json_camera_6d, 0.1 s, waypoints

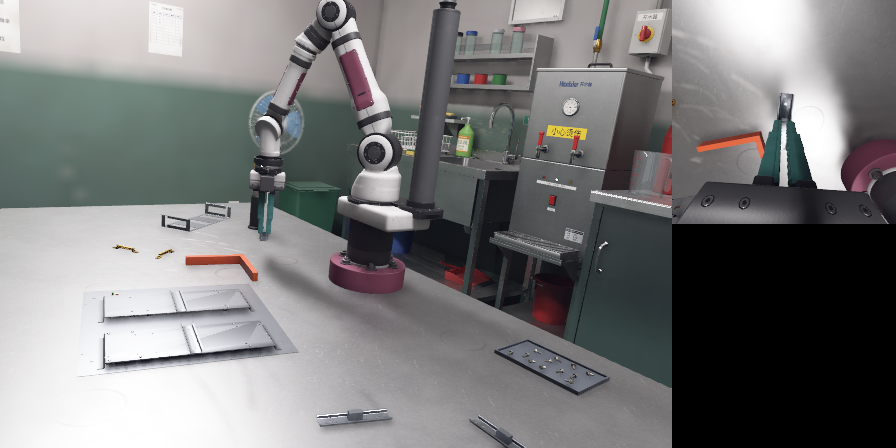R -172 11 1244, -9 97 24, 99 6 13, 7. Camera 376, 10 -97 -22
{"arm": {"position": [-0.172, 0.011, 1.244], "rotation": [-0.109, -0.251, 0.962, 0.990, 0.062, 0.128], "gripper": 0.007}}

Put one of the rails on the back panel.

{"arm": {"position": [-0.177, 0.020, 1.194], "rotation": [-0.163, -0.239, 0.957, 0.982, 0.055, 0.181], "gripper": 0.004}}
